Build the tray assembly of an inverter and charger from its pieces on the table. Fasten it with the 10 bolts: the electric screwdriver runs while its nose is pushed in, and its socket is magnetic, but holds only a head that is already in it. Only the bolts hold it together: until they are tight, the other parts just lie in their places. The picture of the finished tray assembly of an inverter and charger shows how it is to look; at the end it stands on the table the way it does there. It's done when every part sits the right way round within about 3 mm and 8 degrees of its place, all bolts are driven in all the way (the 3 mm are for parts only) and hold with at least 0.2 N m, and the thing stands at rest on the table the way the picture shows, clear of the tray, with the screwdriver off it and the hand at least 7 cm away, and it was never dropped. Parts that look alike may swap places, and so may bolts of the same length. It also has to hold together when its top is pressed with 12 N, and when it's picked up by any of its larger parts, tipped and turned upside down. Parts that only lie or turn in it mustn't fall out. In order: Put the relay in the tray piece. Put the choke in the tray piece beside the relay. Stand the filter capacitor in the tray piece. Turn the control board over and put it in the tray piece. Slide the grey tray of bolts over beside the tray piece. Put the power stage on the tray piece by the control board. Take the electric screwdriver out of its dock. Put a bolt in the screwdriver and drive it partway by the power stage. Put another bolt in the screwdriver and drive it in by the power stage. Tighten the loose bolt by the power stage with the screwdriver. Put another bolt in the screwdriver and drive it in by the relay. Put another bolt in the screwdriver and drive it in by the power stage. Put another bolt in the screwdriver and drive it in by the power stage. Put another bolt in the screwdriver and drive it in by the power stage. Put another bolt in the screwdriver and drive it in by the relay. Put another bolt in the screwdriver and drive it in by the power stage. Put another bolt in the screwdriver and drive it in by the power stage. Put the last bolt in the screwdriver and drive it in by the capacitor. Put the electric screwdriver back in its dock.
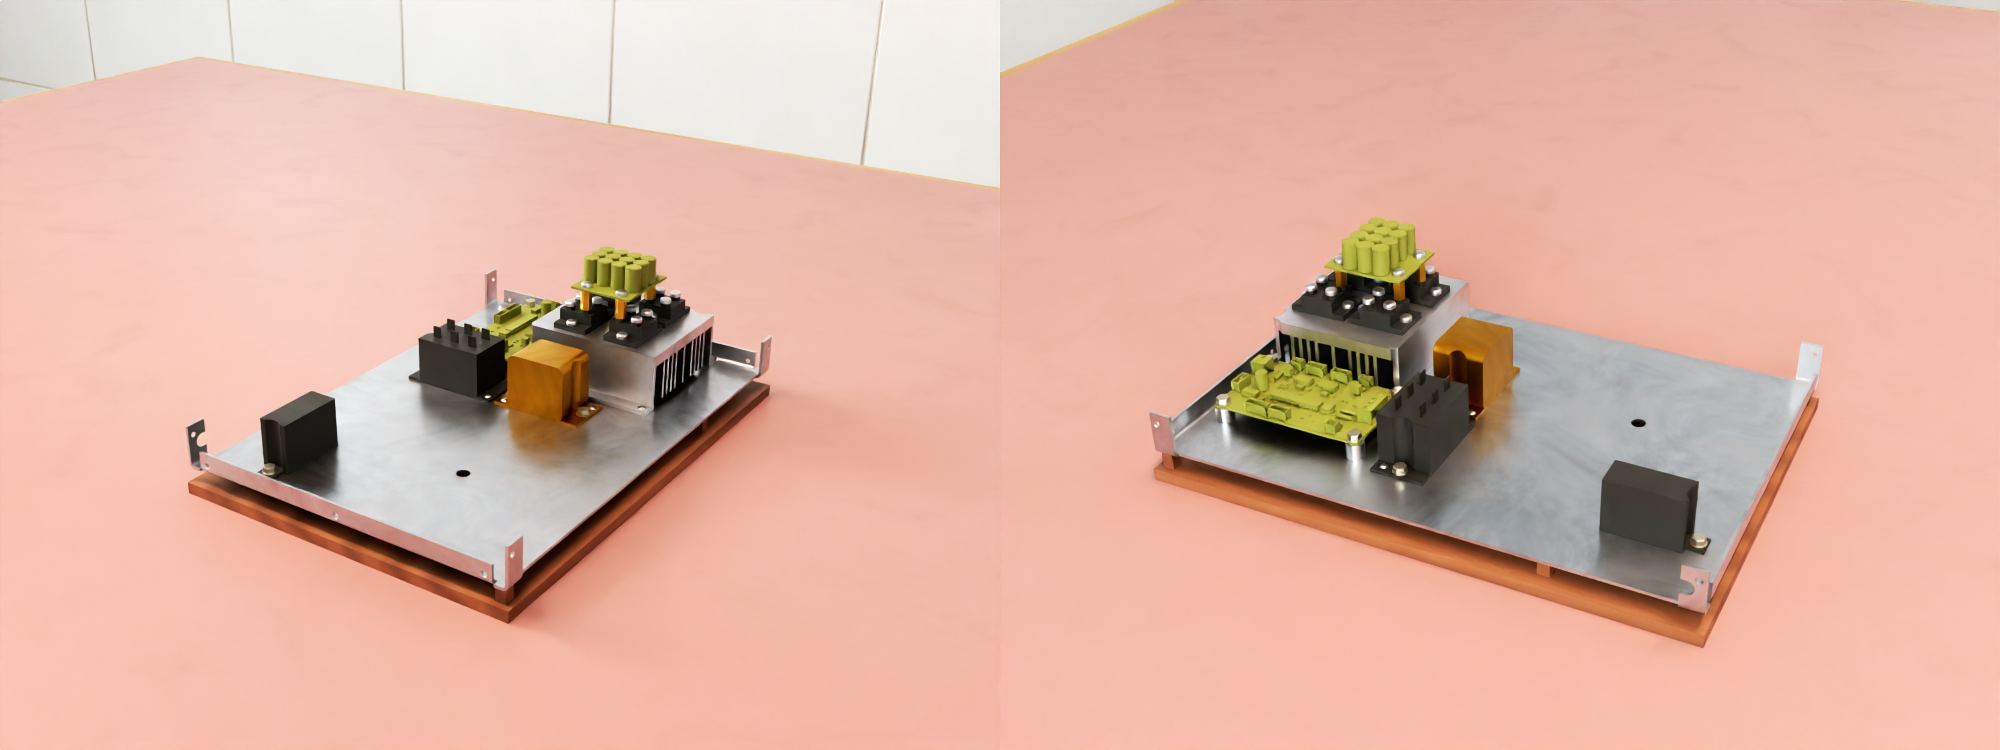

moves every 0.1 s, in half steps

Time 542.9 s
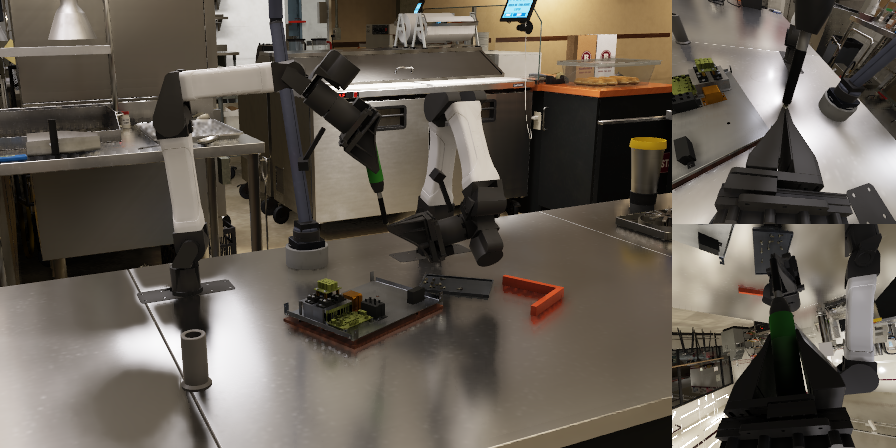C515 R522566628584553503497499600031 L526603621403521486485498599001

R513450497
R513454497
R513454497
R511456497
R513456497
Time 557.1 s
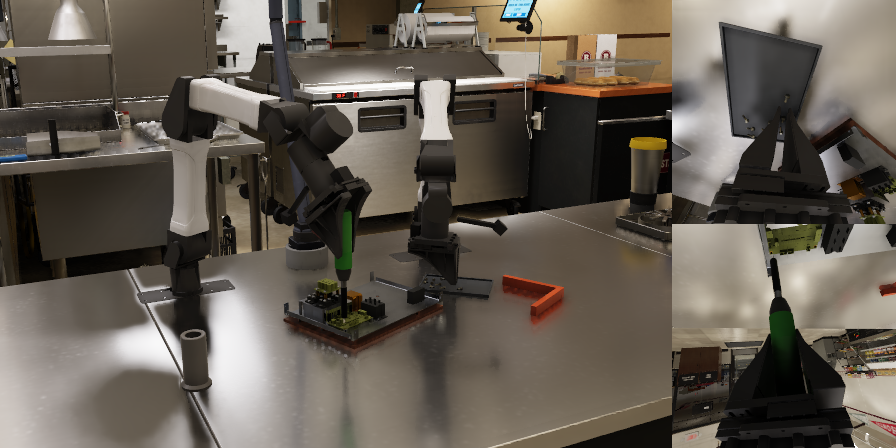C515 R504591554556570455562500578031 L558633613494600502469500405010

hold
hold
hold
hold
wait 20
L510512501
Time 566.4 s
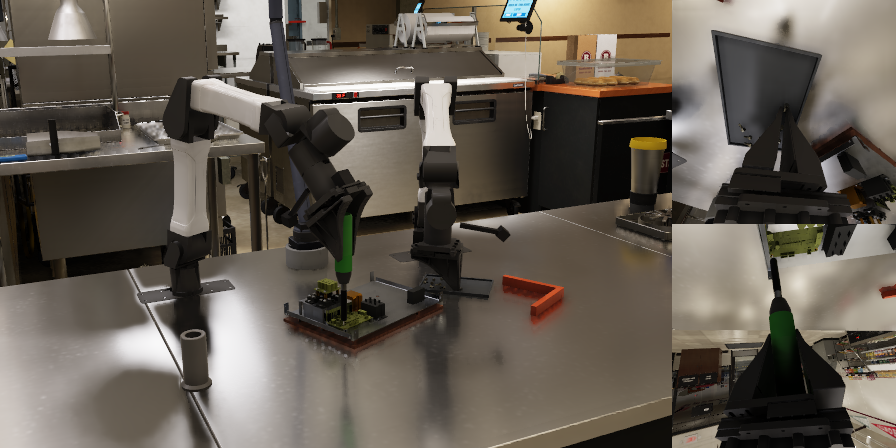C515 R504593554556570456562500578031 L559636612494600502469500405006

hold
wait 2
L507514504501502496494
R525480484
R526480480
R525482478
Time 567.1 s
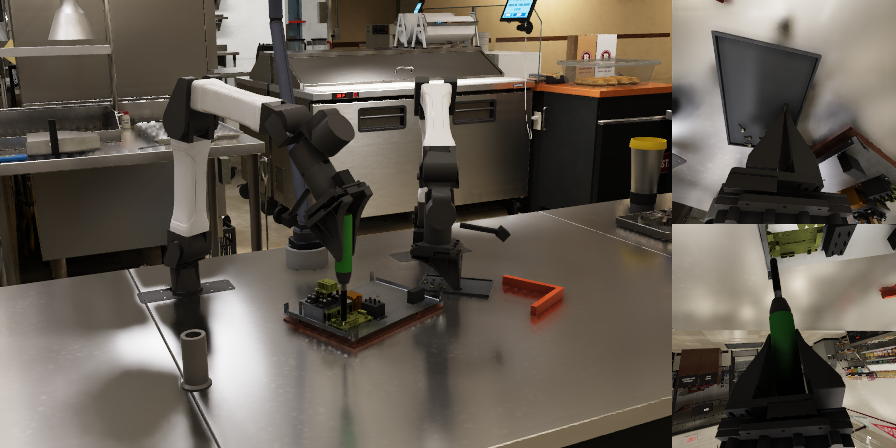C515 R504593554555571456562500578031 L560636612495600502470500405001

R525480476
R525478476
hold
R527474476
R529474477
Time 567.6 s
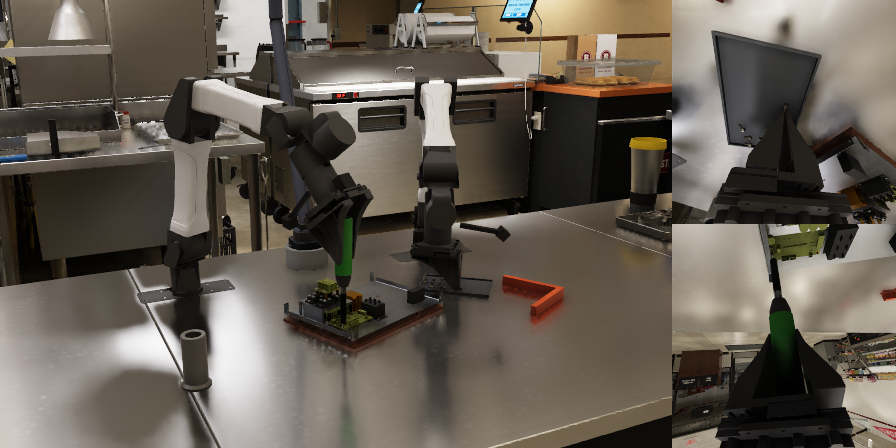C515 R504594553555571456562500578031 L560636612495600502470500405001

R531474477
R533474478
R535474478
R535476476
hold
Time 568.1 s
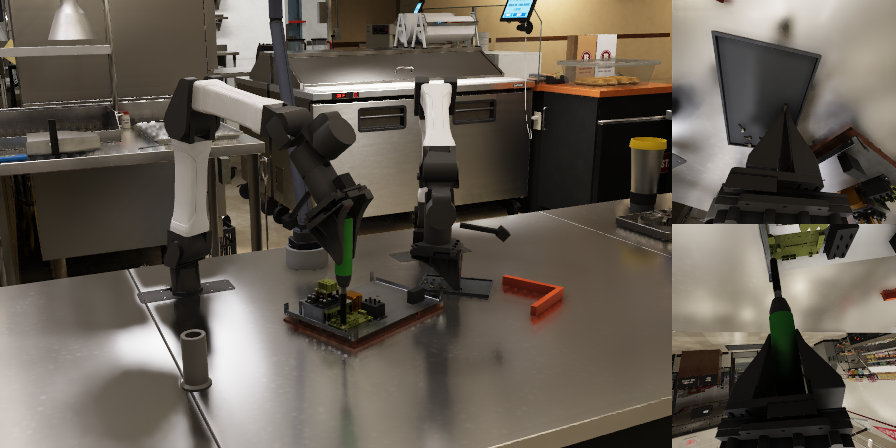C515 R504594553555571456562500578031 L560636612495600502470500405001

R535476478
hold
R530470481
R520472489492498490500
R510476494494500492500
R507478496
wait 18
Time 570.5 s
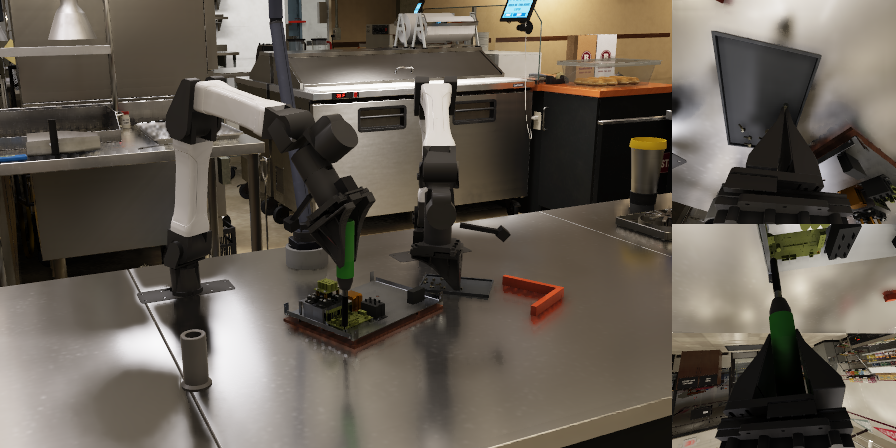C515 R505595553554572456562500578031 L560636612495600502469500405001

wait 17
R508478492 L505508504
R512480485 L504492499499502498500
R516480479491502494500 L505478495497502497500
R518480478 L507472496
R519478476 L507468498
L507462496
R519476476 L505458495496498499500
R516476478492502492500 L499458498497492503500
L492464506501482511500
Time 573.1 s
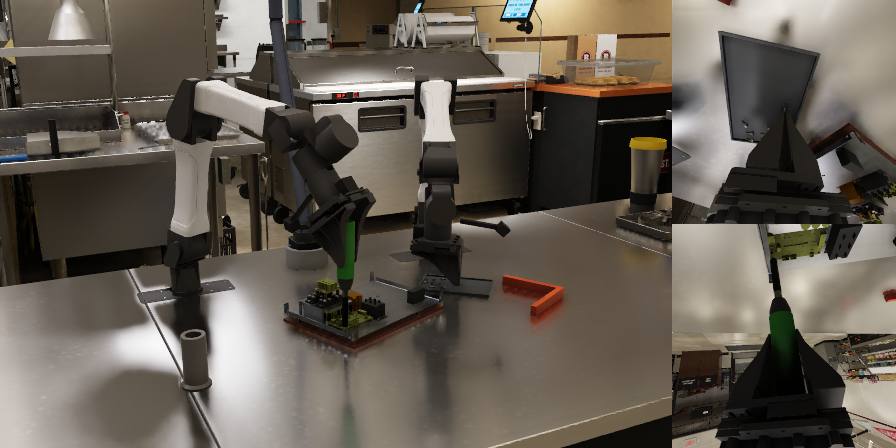C515 R505596552554572456563500578031 L560634613495600502470501405001

R518476478 L485478517508466515500
L478490529518450519500
L471494540524434525500
L463498546531418529500
L457500551539406531500
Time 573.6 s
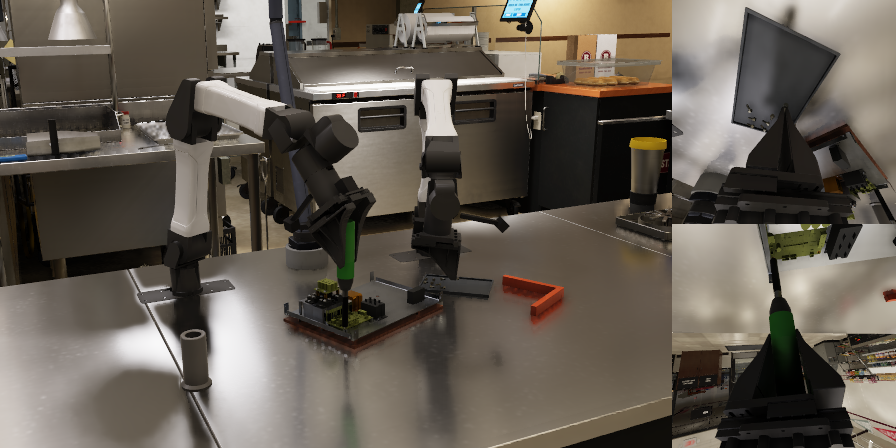C515 R505596552554572456563500578031 L557632616485599506492505400001

L450498553545400531500
L442492553549396532500
L437488555554394531500
L431484564561392529500
L425480569567394529500
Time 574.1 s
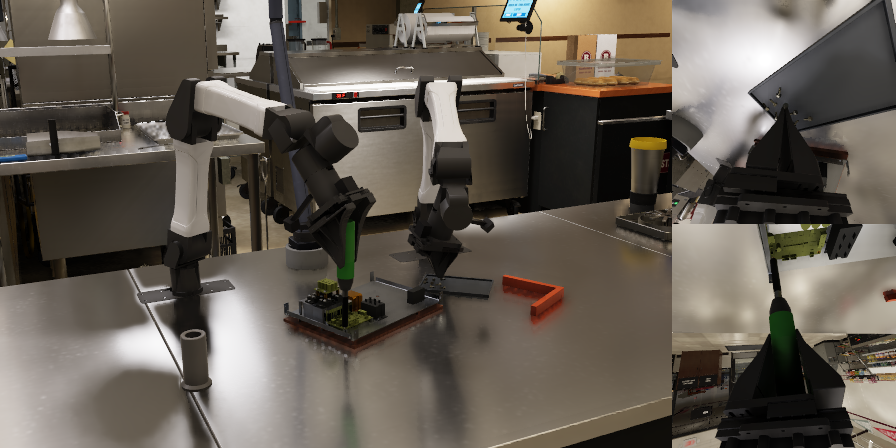C515 R505596552554572456563500578031 L551632624464592516541531414001

L421474563571396528500
L417466554574398526500
L415460545576398527500
L417454538580400526500
L421450530582402526500
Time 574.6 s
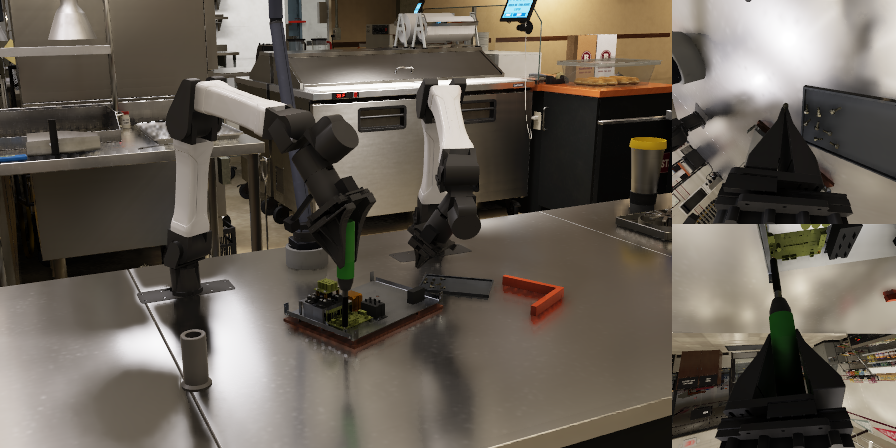C515 R505596552554572456563500578031 L539628631443580519570559460001

L425448523586406527500
L430446514588408528500
L434444505590410529500
L441442496592412529500
L447440488594416530500
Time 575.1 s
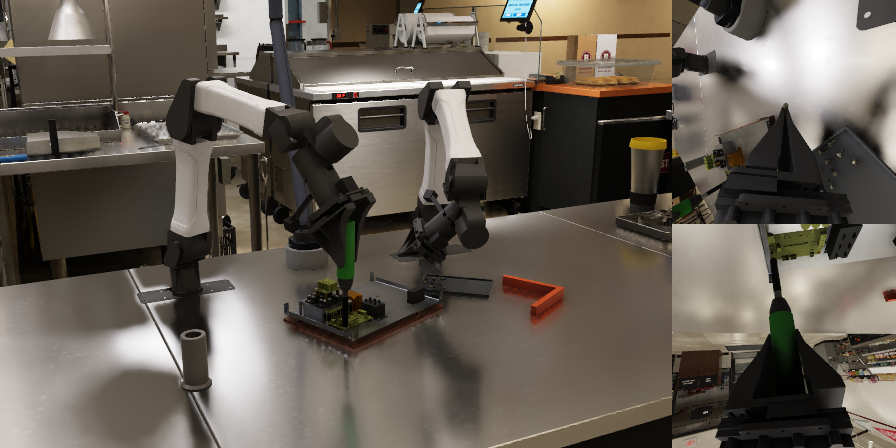C515 R505596552554572456563500578031 L530620633424564516565572523001

L455438482595418532500
L462438473597422533500
L471440469598424535500
L479444463600426537500
L491448458599428539500
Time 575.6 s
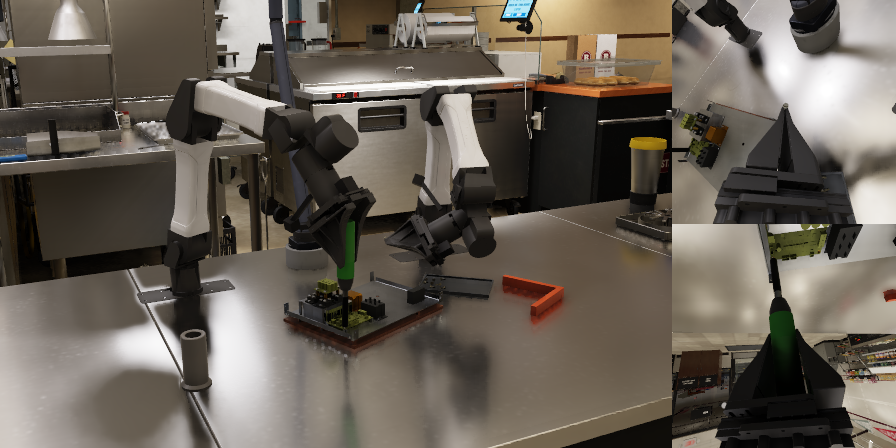C515 R505596552554572456563500578031 L524612629411546506534556576001

L500454454601432540500
L511458453597436541500
L516462455590442541500
L517460461575450537500
L512458470560460531500
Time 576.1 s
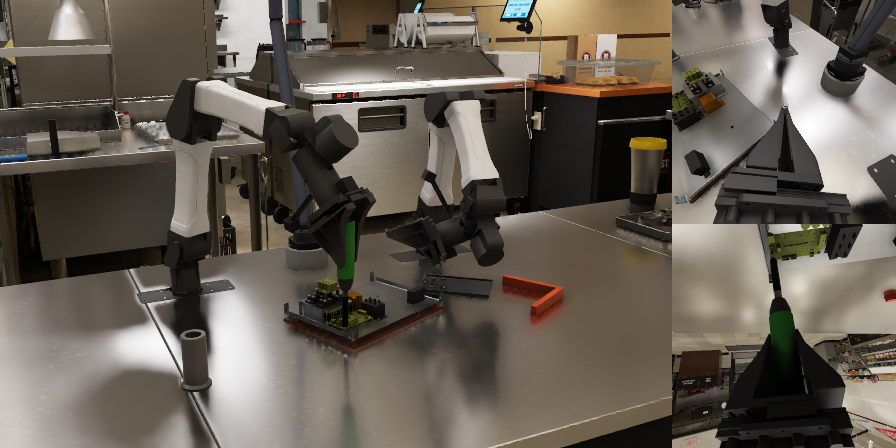C515 R505596552554572456563500578031 L526606623404528492496517599001

L501462482
L494466490529482516500
L493470496
hold
hold
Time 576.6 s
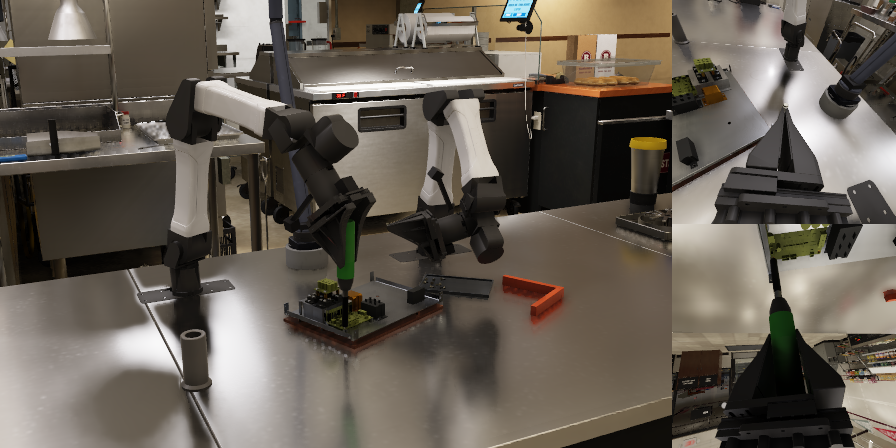C515 R505596552554572456563500578031 L526603621404523486486499599001

hold
L499494496499498504500
L502496494498498501500
hold
hold
hold
L501498496
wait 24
R516476479
R512468485491500489500
R506464493
R498482501497500495500
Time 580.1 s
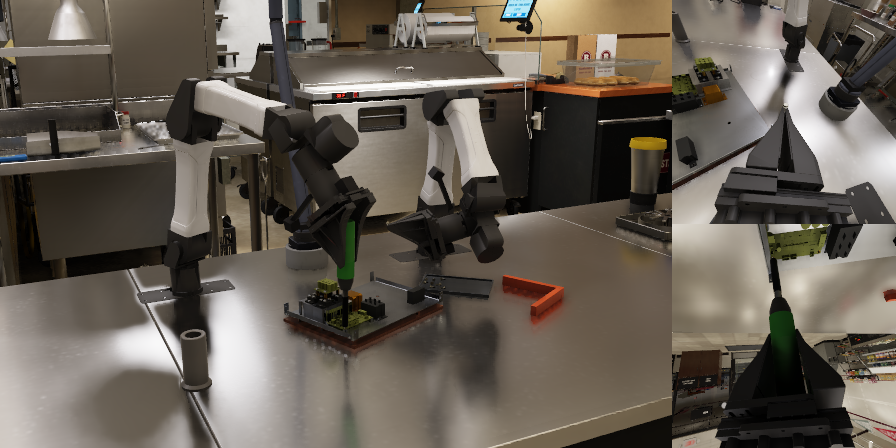C515 R505595552554572456563500578031 L526602620404523486485498599001

R487506509503500503500
R479538517511500513500
R471568521517500523500
R466582526521500529500
R461592529522500533500
R459592528522500533500
R459590528
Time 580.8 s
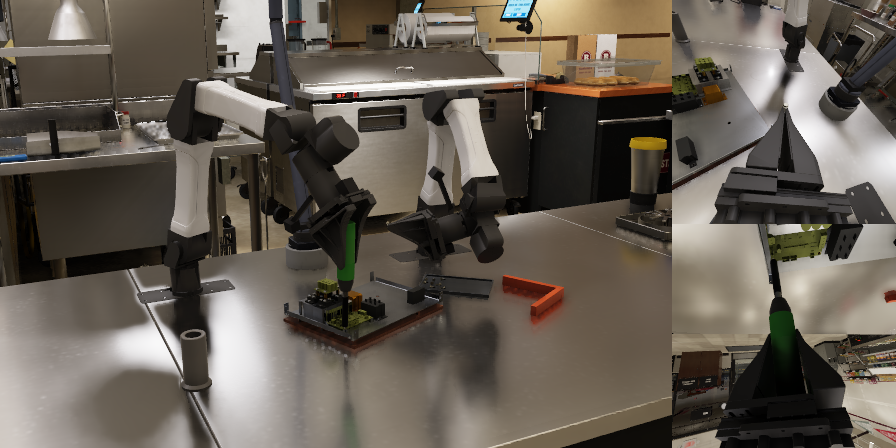C515 R505597553554573457562500578031 L526602620404523486485498599001

R457588528
hold
hold
hold
hold
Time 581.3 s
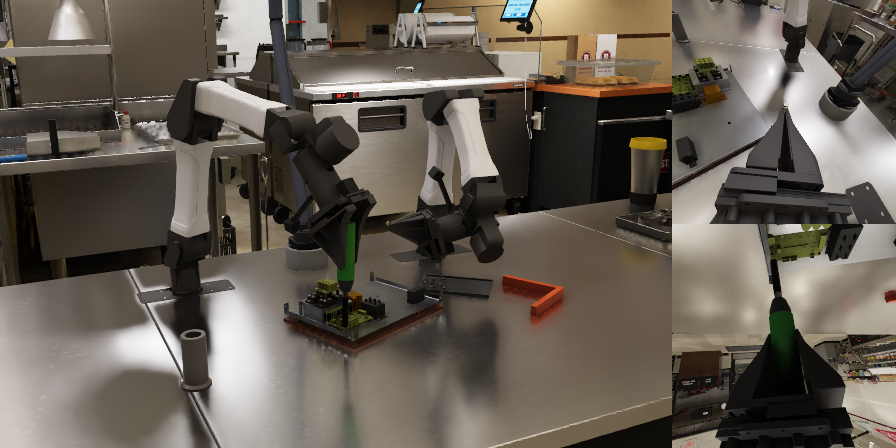C515 R505597553554573457562500578031 L526602620404523486485498599001

R462580525519500528500
R475540514512500518500
R489496501501500504500
R502466494493500494500
R509444488489500487500
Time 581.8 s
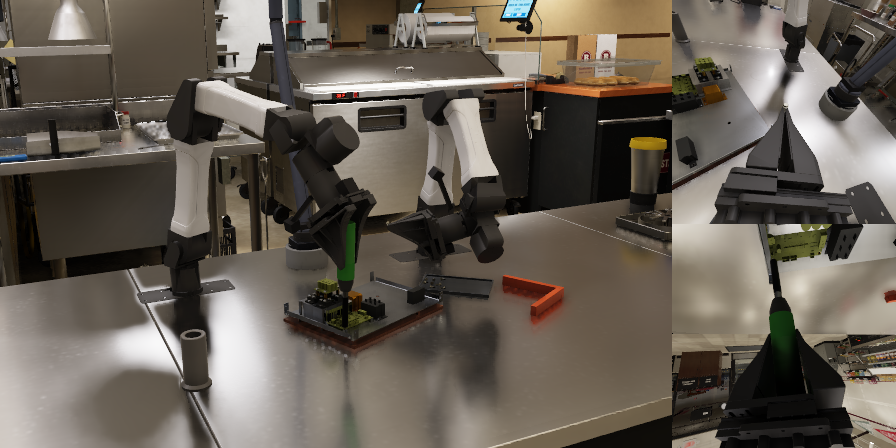C515 R505596553554572457563500578031 L526602620404523486485498599001

R511444489489500487500
R511446489489500487500
hold
hold
hold
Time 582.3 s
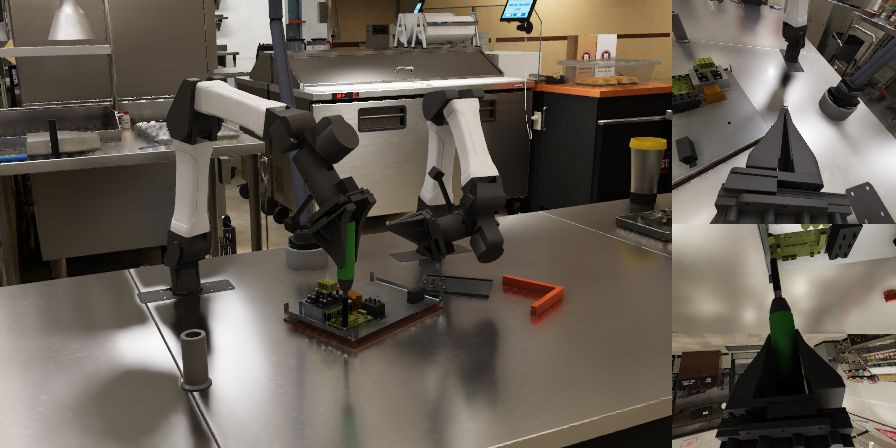C515 R505595552554572456563500578031 L526602620404523486485498599001

hold
hold
hold
hold
hold
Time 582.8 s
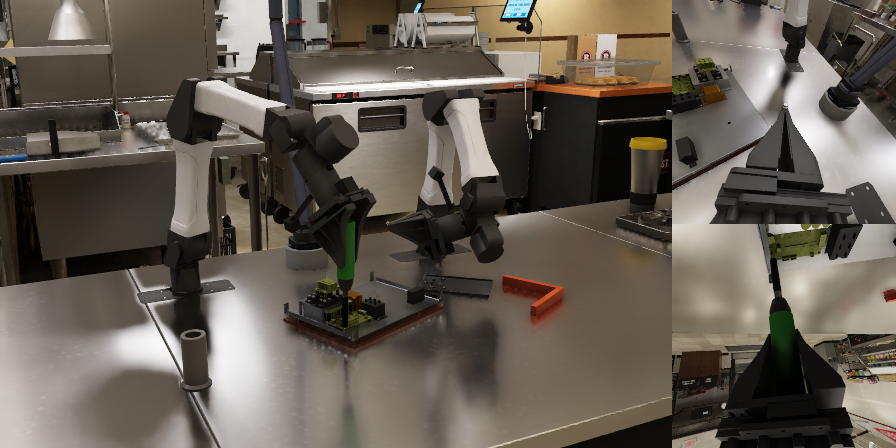C515 R505595552554572456563500578031 L526602620404523486485498599001

hold
hold
hold
hold
hold
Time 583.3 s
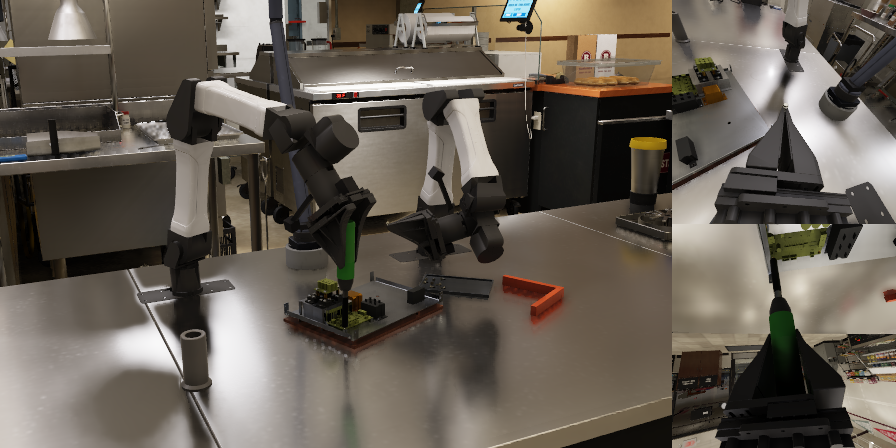C515 R505595552554572456563500578031 L526602620404523486485498599001

hold
hold
hold
hold
hold
